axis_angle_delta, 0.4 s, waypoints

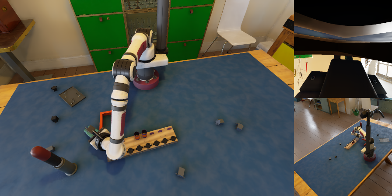R 301 -335 21, -67 -61 -42, 67 -74 0, 12. Camera 654 -95 614, -63 9 -77, 18 98 -3

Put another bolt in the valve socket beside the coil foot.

position: -1.4 -1.2 -0.9
